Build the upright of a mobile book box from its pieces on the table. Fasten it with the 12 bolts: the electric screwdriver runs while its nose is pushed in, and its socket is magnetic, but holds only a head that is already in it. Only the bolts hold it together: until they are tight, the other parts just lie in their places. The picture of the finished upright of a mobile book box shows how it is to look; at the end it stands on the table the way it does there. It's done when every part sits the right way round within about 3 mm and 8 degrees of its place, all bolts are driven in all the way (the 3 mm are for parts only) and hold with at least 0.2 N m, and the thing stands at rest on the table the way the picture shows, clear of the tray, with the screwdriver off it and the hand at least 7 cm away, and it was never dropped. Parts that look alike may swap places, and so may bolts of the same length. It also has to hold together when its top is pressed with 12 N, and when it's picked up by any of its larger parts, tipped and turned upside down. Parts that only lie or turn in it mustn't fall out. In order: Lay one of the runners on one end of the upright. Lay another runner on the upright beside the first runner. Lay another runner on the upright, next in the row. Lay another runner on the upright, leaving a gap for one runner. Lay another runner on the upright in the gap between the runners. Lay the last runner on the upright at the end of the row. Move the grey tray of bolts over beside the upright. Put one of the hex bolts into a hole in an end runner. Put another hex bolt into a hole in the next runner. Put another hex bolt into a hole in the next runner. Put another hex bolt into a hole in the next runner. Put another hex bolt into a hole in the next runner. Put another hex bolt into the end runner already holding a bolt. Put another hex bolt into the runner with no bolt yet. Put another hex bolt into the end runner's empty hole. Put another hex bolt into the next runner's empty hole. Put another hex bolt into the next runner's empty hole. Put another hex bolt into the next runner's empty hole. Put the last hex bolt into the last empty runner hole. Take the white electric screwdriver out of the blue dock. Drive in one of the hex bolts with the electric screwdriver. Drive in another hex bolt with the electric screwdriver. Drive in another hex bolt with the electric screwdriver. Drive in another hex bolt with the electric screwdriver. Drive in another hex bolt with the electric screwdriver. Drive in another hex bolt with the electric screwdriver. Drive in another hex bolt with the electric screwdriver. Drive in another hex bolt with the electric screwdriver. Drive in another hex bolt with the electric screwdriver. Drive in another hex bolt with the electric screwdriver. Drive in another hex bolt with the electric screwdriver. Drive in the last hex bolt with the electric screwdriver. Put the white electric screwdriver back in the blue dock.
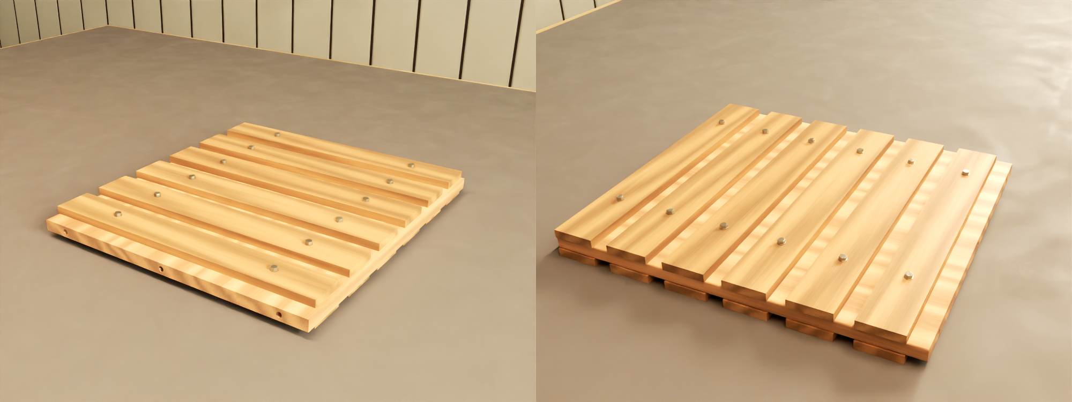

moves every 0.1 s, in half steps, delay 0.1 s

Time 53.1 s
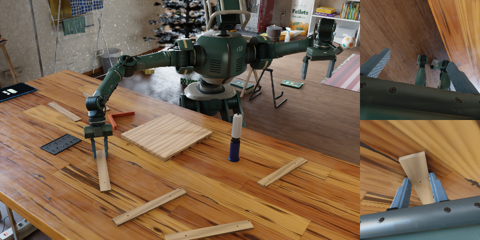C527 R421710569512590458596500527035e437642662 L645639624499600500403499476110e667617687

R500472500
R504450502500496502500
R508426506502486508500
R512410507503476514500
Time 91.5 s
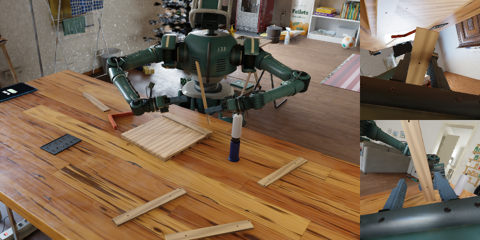C527 R506665624599487507499447415054e419649684 L528677614408537511471453417036e638652653

R412530550496498558500 L472536505489502435500
R408530552495498560500 L474538505489502437500
R404528554495498560500 L476532505489504437500
R402528554496500558500 L478528505489504437500e380426491
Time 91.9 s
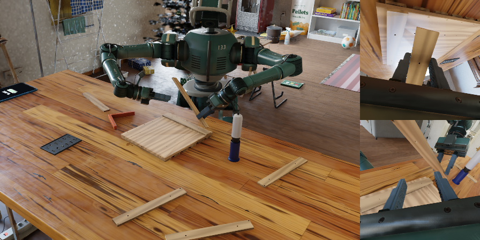C527 R486672634595529507521449417054e409638700 L522685615436576508449465421036e622630646

R410526550496500554500e485490567 L476528505491504438500
R420522545496498550500 L478528503491504438500
R439512531496498538500 L482536501492504446500
R457512522499500526500 L484550501494502456500
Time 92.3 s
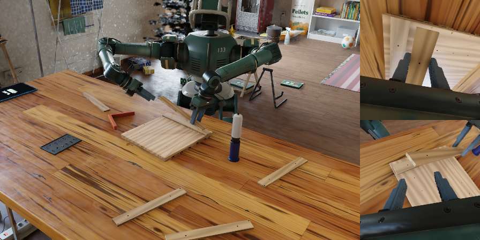C527 R465678646574567504542459419054e405636717 L516692615483599502434491425036e588618645

R480508511501498514500 L490552502497502474500
R494502504500498506500 L494540502498502490500
L498522502
R500500500500500500500 L498508502500500500500
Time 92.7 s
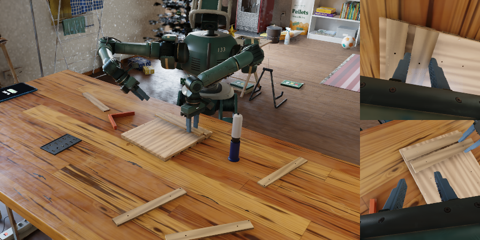C527 R461679648568573504545463419054e405636719 L515701616500600501433501426036e578622645

R500500500
hold
hold
hold
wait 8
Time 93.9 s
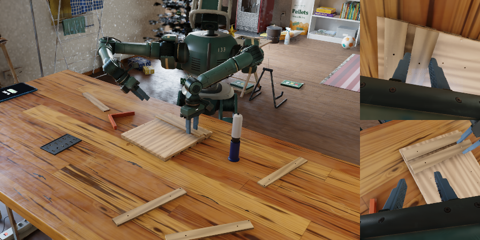C527 R461679648568573504545463419054e405636719 L514702616501600501433501426036e578622645

hold
L500502500
L500508500498500500500
L500512500
L500512500
L500508500
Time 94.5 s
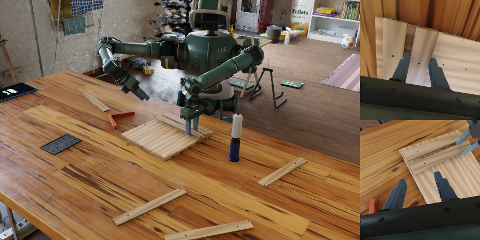C527 R461679648568573504545463419054e405636719 L514704616501600500432500426036e578623645

L500506500
L500504500
L498504500
hold
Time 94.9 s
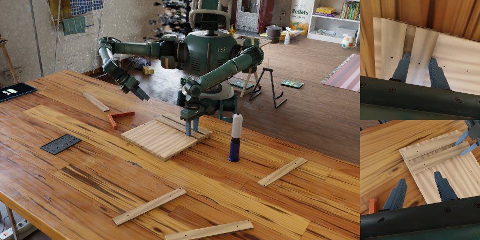C527 R461679648568573504545463419054e405636719 L514705616501600500432500426036e578624645

L500502498
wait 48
L500502500500500500514
L500502500500500500506
hold
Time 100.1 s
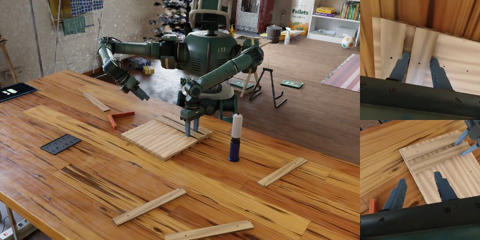C527 R461679648568573504545463419054e405636719 L514706616501600500432500426046e578624645

L500486500
L500468498500498502514
L504446496498494502500
L510430494498490502500e518454511
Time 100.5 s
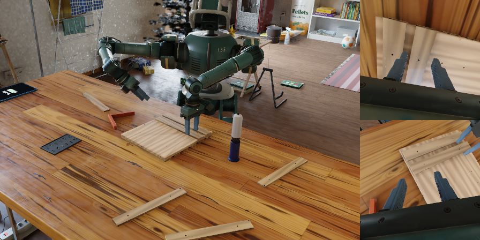C527 R461679648568573504545463419054e405636719 L514701615500600500433499426051e578622645

L520416491498480506500
L533414487496470508500
L547422480496466508500
L557432468496466510500
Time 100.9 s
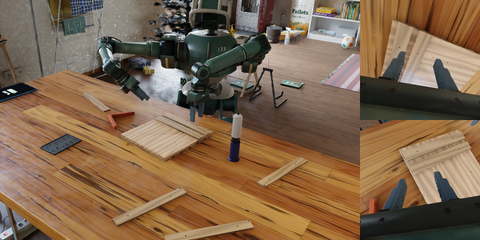C527 R461679648568573504545463419054e405635719 L520683613496600496447494415056e585611648

L572450461498468510500
L584470458498468508500e570482513
L588486456498472508500
L588494456498474508500
